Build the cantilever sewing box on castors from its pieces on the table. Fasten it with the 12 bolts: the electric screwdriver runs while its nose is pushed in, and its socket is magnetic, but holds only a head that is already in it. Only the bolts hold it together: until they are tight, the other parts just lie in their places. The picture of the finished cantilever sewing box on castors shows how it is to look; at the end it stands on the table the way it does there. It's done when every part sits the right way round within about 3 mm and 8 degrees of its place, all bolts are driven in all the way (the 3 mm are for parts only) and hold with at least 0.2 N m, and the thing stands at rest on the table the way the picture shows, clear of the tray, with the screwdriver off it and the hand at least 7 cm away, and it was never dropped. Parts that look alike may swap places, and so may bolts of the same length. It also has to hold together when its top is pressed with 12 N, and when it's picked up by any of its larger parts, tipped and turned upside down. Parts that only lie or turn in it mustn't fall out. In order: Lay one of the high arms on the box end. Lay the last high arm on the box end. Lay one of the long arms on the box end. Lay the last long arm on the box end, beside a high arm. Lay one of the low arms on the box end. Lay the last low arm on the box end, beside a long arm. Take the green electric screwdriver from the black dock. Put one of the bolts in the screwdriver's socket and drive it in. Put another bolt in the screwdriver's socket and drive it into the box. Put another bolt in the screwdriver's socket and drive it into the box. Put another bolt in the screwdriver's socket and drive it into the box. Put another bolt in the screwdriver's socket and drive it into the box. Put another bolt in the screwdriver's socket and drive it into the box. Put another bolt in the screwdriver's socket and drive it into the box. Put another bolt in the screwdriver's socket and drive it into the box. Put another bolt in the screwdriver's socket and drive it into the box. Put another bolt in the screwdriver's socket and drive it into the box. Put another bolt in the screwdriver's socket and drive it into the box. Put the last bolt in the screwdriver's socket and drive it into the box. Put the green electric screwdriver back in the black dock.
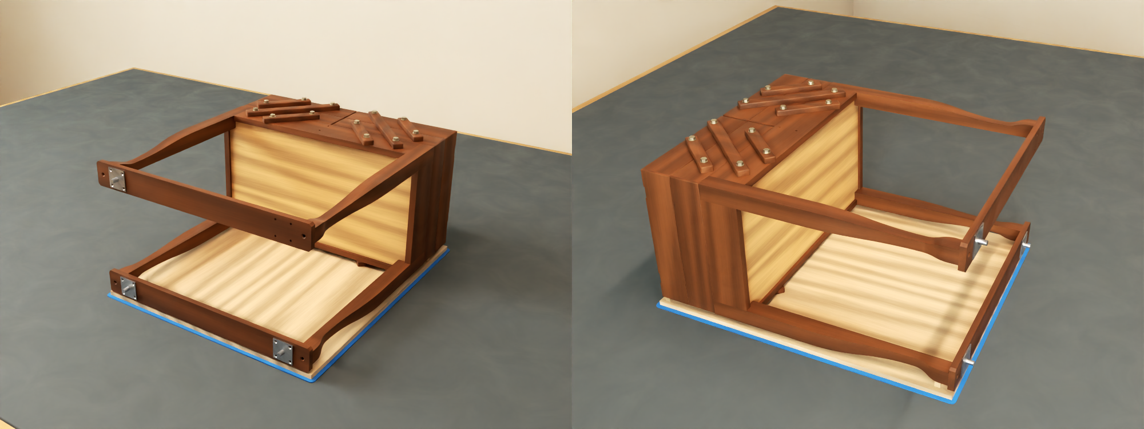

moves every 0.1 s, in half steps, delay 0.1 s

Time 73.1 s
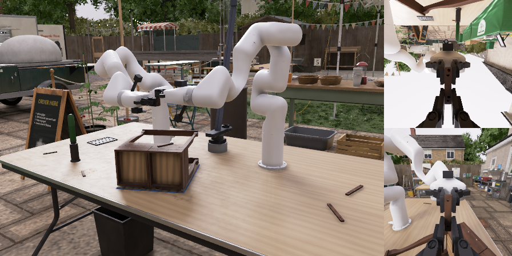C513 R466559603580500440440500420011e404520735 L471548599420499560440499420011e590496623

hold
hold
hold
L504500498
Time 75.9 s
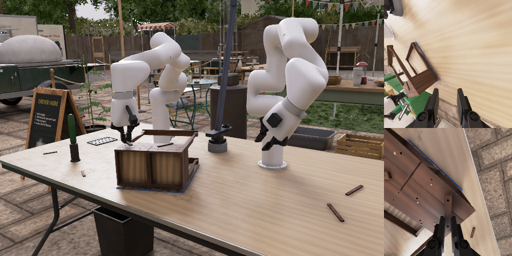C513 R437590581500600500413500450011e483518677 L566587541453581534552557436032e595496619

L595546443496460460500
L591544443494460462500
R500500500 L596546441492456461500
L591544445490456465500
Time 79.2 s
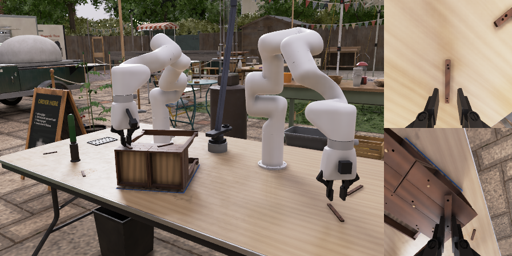C513 R437593581500600500413500450011e483519676 L617622511499600499600501501032e586503593

R502504502
hold
R500502502
hold
R500504500
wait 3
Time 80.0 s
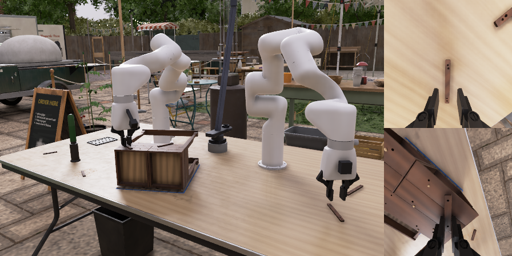C513 R437594581500600500413500450011e483519676 L617622511499600499600501501032e586503593

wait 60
L498500498500500500494
L498508492
L499520484500502500500
L499534478
L498542472500504500500
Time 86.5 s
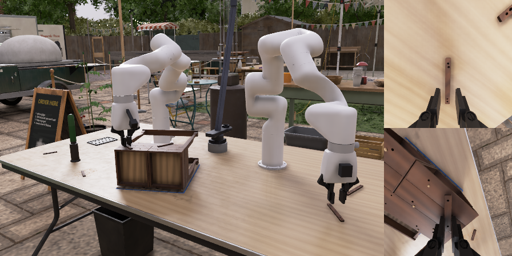C513 R437594581500600500413500450011e483519676 L616624510499600500600501500026e585504591

L497540480
L503532490
L502518496
L500510500498500500500
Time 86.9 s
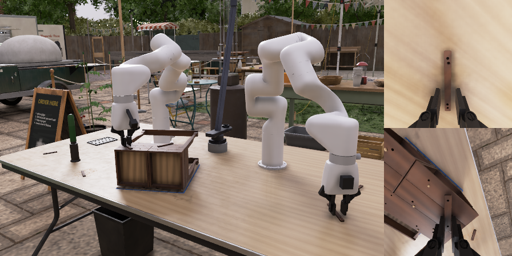C513 R437594581500600500413500450011e483519676 L616631506499600500600501499026e584509584

hold
L500504502
hold
hold
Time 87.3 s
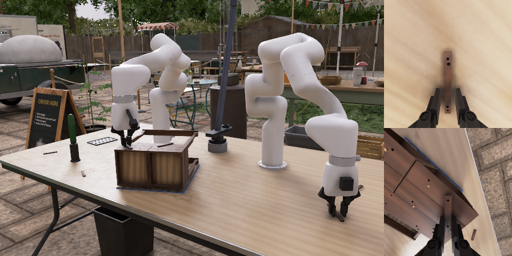C513 R437594581500600500413500450011e483519676 L616633506499600499600501499026e584509583

L500500500
R500504500500500500514 L500500500500500500474
R500504500500500500508
hold
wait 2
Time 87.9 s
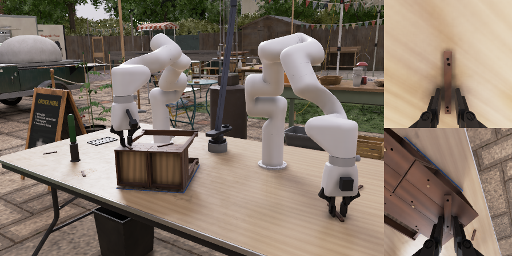C513 R437594581500600500413500450021e483519676 L616633506499600499600501499021e584509583

hold
hold
hold
hold
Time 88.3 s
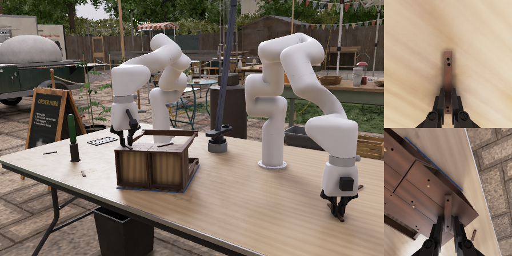C513 R437594581500600500413500450019e483519676 L616633506499600499600501499011e584509583

hold
hold
hold
hold
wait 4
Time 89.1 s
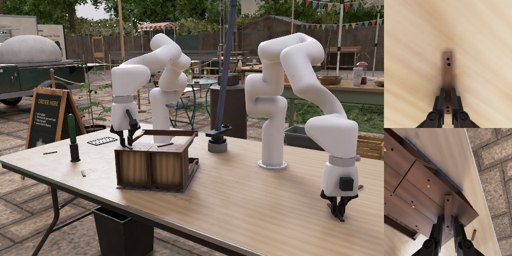C513 R437594581500600500413500450019e483519676 L616633506499600499600501499011e584509583

hold
R500500500 L500498500
R500492500 L500488500
R502478502500500500513 L498474502
R502452504496500496500 L492452506502504502500
R504436508491498489500e486470529 L479436513504510504500
